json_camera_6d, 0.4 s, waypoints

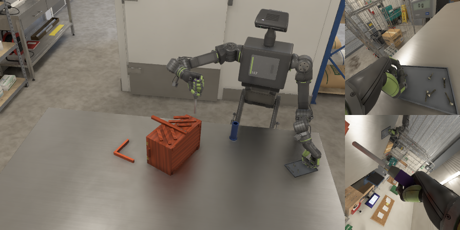R 124 -104 1681, 8 70 -71, 99 4 15, 0, tips 35 64 103, 20 37 69, 5 35 69, -9 32 64, -21 38 54. L 734 281 1863, -15 92 36, -80 -33 51, 0, tips 19 -41 105, 21 -54 107, 6 -44 65, -10 -42 58, -22 -41 53. Base. Camera 2090, 1 -80 -60
{"right": {"position": [0.124, -0.104, 1.681], "rotation": [-0.127, 0.716, 0.686, 0.989, 0.035, 0.146], "gripper": 0.000, "thumb": [0.035, 0.064, 0.103], "index": [0.020, 0.037, 0.069], "middle": [0.005, 0.035, 0.069], "ring": [-0.009, 0.032, 0.064], "little": [-0.021, 0.038, 0.054]}, "left": {"position": [0.734, 0.281, 1.863], "rotation": [-0.585, 0.210, -0.783, -0.796, -0.333, 0.505], "gripper": 0.000, "thumb": [0.019, -0.041, 0.105], "index": [0.021, -0.054, 0.107], "middle": [0.006, -0.044, 0.065], "ring": [-0.010, -0.042, 0.058], "little": [-0.022, -0.041, 0.053]}, "base": [0.000, 0.000, 0.000]}

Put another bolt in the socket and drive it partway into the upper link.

{"right": {"position": [0.124, -0.104, 1.680], "rotation": [-0.128, 0.713, 0.689, 0.989, 0.035, 0.147], "gripper": 0.000, "thumb": [0.034, 0.066, 0.102], "index": [0.021, 0.045, 0.058], "middle": [0.005, 0.043, 0.059], "ring": [-0.011, 0.042, 0.052], "little": [-0.020, 0.038, 0.055]}, "left": {"position": [0.733, 0.282, 1.864], "rotation": [-0.585, 0.210, -0.783, -0.796, -0.332, 0.506], "gripper": 0.000, "thumb": [0.020, -0.052, 0.098], "index": [0.021, -0.043, 0.101], "middle": [0.006, -0.044, 0.064], "ring": [-0.010, -0.043, 0.056], "little": [-0.021, -0.041, 0.052]}, "base": [0.000, 0.000, 0.000]}
